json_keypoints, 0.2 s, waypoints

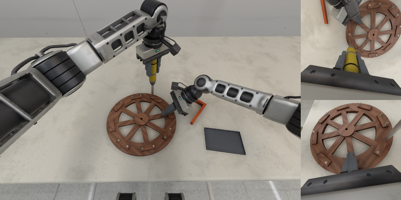R 433 -65 26, -15 66 -74, 97 23 0, 0. L 530 -9 186, 1 0 -100, -60 80 0, 30. Base. Head 0 53. Camera 113 0 549, 60 0 -80, 0 -100 0
{"right": {"points": [451.4, -144.0, 114.8, 423.2, -67.2, 26.4, 442.7, -62.5, 26.5]}, "left": {"points": [529.3, -9.0, 306.0, 515.2, 11.0, 185.9, 545.1, -29.0, 186.1]}, "base": [0.0, 0.0, 0.000], "head": [0.001, 0.925]}

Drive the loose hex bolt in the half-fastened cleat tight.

{"right": {"points": [450.0, -143.0, 107.5, 421.3, -67.1, 18.5, 440.7, -62.5, 18.5]}, "left": {"points": [530.6, -8.8, 299.0, 519.2, 7.0, 178.9, 543.1, -24.9, 179.1]}, "base": [-0.1, 0.0, 0.000], "head": [0.000, 0.925]}
